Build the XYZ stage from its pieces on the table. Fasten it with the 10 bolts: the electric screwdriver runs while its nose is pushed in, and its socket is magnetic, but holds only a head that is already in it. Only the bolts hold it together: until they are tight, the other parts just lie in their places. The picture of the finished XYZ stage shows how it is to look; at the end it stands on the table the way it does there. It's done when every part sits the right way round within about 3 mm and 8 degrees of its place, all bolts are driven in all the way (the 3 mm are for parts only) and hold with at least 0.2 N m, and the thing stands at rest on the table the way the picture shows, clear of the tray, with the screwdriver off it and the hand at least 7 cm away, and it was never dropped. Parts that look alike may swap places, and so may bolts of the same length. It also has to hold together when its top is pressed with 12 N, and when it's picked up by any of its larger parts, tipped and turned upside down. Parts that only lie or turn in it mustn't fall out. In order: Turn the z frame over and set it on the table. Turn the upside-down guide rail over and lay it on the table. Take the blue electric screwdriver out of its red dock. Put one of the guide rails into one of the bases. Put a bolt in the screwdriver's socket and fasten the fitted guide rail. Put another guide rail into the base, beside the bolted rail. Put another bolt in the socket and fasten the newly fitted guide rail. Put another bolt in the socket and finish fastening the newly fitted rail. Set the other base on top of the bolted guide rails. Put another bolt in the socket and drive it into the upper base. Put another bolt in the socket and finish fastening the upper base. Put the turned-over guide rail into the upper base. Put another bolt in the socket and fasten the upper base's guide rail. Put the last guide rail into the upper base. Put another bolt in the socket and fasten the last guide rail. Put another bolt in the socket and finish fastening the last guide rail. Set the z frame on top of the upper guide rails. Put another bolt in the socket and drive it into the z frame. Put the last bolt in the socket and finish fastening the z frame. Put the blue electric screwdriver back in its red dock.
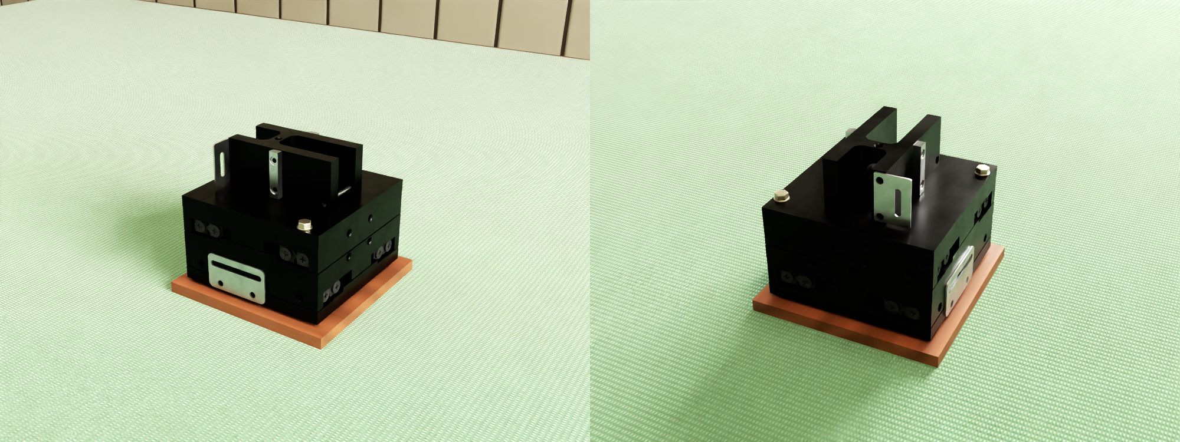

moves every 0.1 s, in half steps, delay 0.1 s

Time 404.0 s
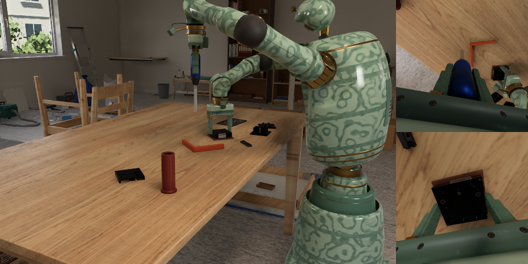C514 R523602643501600499405501468082e576525687 L496529576499600499495501600034e537494520

hold
hold
R500496500
R500492500
R502484499
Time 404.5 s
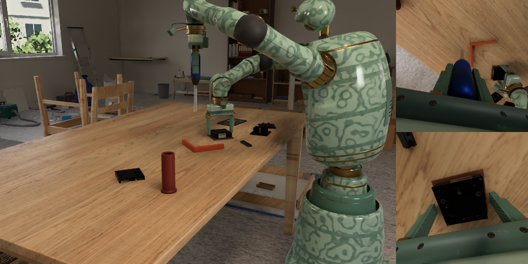C514 R523602643501600499405501468098e576525687 L496529577499600499495501600034e537494520

R502472499
R502458499
R503444501
R503442501
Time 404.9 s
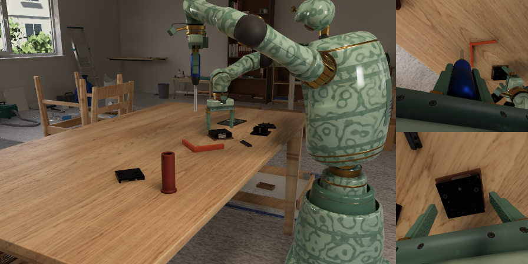C514 R523595643501600499405501468098e576522688 L496529577499600499495501600034e537494520

R503454501
R503472501
R502488499
hold
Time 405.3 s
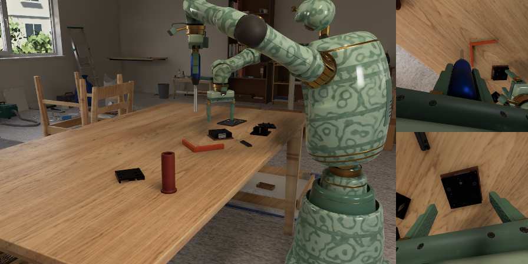C514 R523587643501600499405501468098e577516689 L496529577499600499495501600034e537494520

hold
hold
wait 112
R501498504500502500460
R506498511500508500500
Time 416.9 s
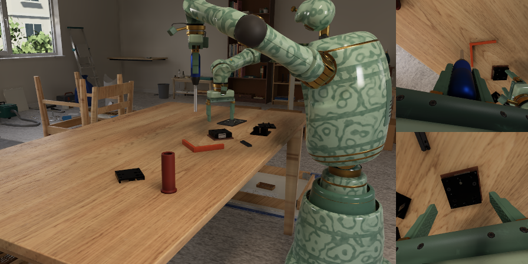C514 R523587643501600499405501468093e577516689 L496529577499600499495501600034e537494520

R511498524500518500460
R517498543500534500460
R524498563500548500472
R532500580502562499500
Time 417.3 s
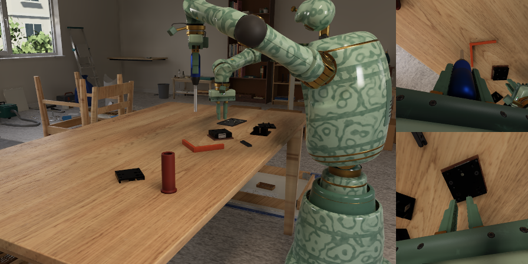C514 R526587650501600499401501485008e579515694 L496529576499600499495501600034e537494520

R538500590502570499500
R540500596500574500500
R539498599500576500500
R537498599502576499500
